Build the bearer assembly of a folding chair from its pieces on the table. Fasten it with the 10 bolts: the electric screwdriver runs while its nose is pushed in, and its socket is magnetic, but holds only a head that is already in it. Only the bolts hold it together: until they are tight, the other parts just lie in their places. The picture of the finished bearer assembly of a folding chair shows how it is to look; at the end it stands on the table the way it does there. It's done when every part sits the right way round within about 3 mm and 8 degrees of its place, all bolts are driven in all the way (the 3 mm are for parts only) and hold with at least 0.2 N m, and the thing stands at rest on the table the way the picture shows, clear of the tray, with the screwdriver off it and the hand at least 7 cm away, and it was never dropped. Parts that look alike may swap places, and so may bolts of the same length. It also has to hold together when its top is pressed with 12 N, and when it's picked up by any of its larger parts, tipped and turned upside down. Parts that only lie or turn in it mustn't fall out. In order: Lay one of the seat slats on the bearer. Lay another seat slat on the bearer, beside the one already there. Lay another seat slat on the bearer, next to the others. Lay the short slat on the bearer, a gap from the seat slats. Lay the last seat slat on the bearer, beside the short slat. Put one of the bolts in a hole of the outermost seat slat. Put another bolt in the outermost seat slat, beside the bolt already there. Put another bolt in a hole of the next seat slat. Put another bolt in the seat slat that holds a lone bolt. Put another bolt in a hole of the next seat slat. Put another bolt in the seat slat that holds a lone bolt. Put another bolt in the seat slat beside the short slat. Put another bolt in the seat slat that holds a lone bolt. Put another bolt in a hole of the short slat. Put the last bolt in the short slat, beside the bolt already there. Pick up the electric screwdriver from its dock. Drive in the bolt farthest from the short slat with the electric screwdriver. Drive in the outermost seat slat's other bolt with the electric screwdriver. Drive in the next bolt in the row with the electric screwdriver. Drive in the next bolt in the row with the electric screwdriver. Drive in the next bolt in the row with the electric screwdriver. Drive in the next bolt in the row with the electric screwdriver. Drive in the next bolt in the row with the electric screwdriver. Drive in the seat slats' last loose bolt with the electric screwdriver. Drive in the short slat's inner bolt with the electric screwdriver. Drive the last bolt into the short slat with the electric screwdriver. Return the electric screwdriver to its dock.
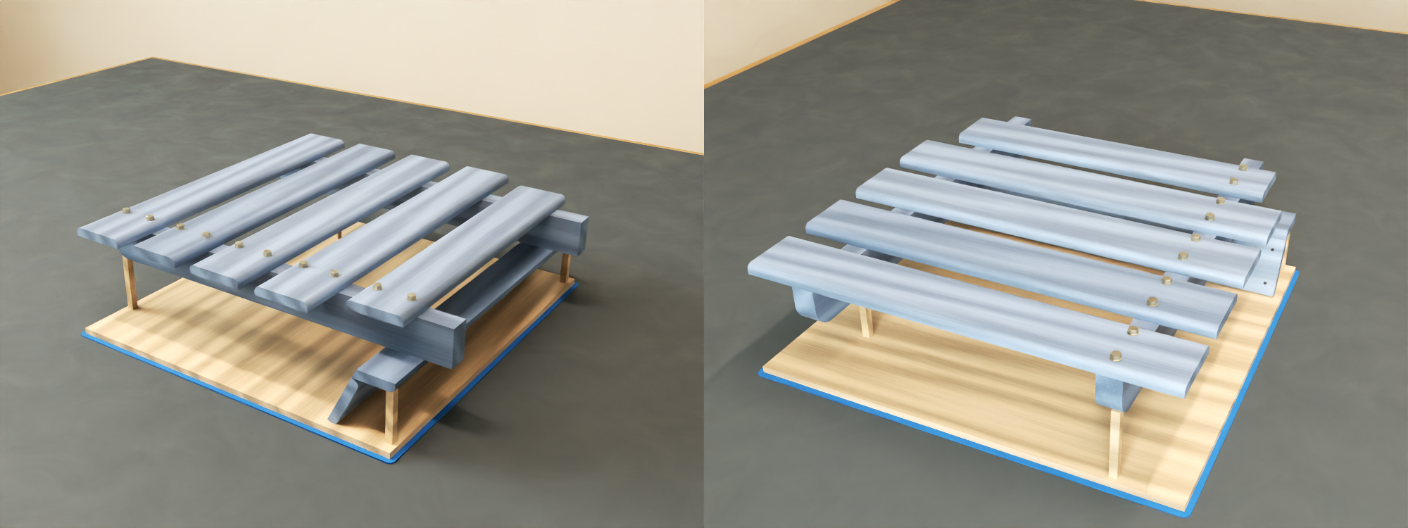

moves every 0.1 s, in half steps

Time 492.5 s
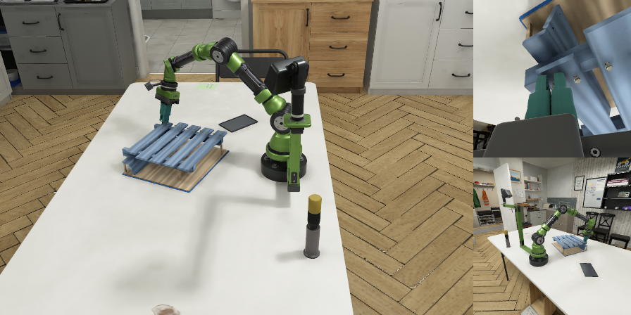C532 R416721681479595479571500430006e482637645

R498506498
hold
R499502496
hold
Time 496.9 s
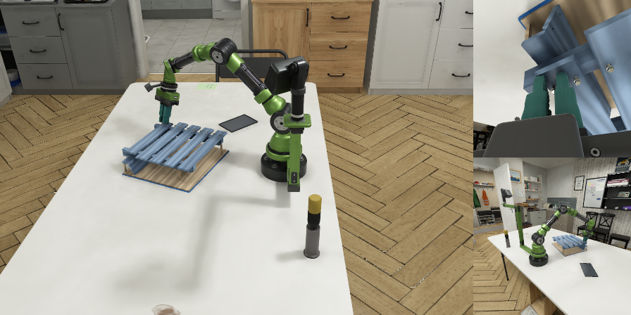C532 R416722680479595479571500430011e482637645

hold
hold
hold
hold
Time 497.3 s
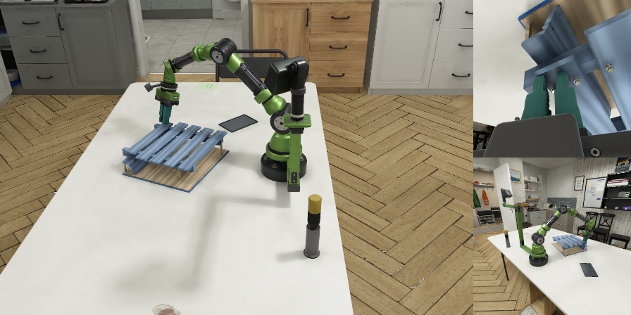C532 R416722680479595479571500430011e482637645

hold
hold
hold
hold
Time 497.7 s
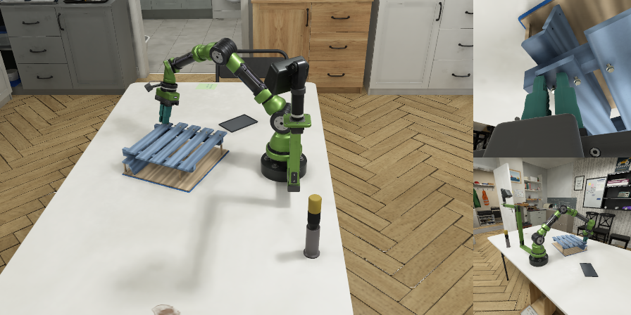C532 R416722680479595479571500430011e482637645

hold
hold
hold
hold
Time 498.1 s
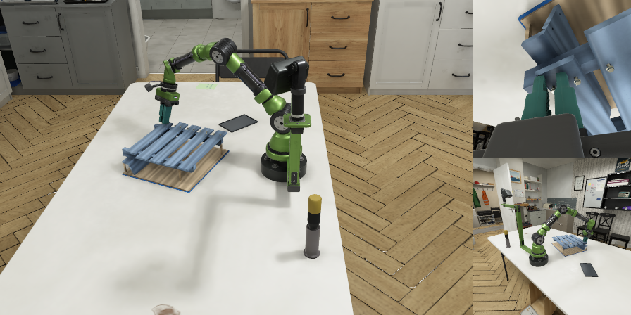C532 R416722680479595479571500430011e482637645

hold
hold
hold
hold
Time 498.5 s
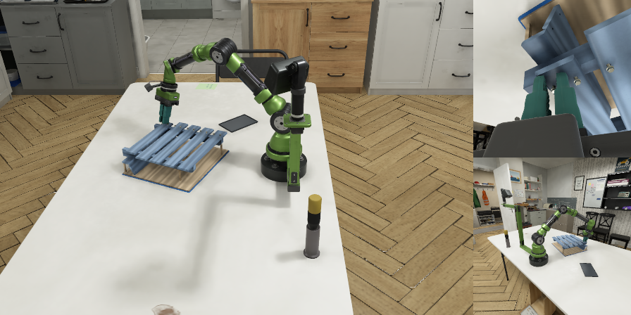C532 R416722680479595479571500430011e482637645

hold
hold
hold
hold
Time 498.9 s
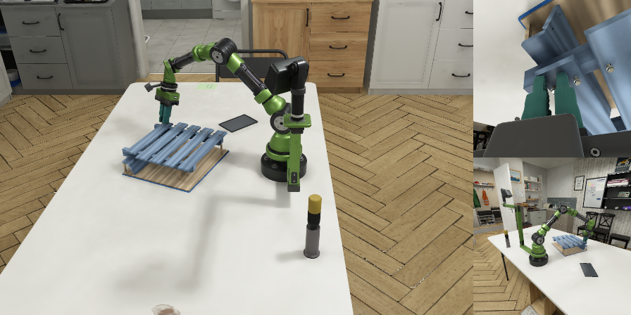C532 R416722680479595479571500430011e482637645

hold
hold
hold
hold
hold
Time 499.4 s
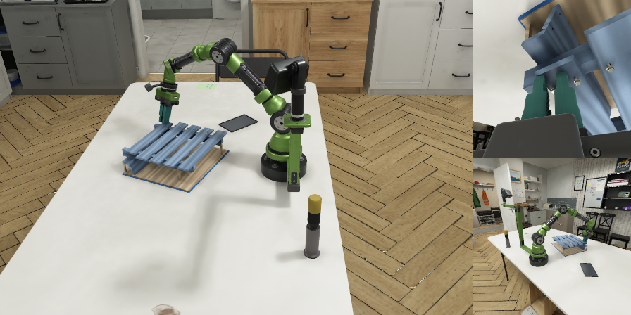C532 R416722680479595479571500430011e482637645

hold
hold
hold
hold
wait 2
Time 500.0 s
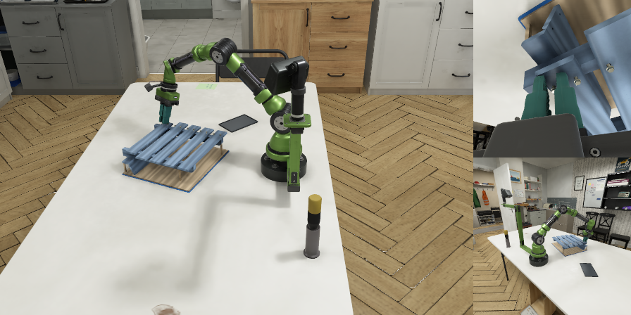C532 R416722680479595479571500430011e482637645

hold
hold
hold
hold
